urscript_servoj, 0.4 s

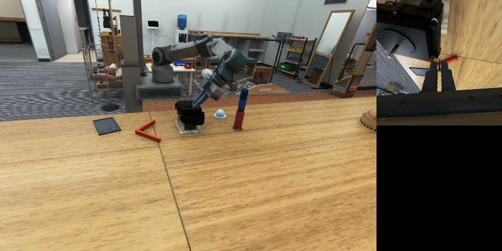R joints 57 72 -66 48 27 95 74, 86 -621 156, -52 24 -82, 2 -96 -30, 6. Torso joints 456. Base. Camera -184 -1333 458, 28 84 -47, 95 -29 6
servoj([0.9917, 1.2564, -1.1521, 0.8434, 0.4663, 1.6514, 1.2933])
rq_move(241)
set_torso([0.456])
set_base([0.000, 0.000, 0.0000])

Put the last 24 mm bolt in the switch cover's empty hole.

servoj([0.8442, 1.2801, -1.2188, 0.9373, 0.5368, 1.6021, 1.7306])
rq_move(247)
set_base([0.000, 0.000, 0.0003])
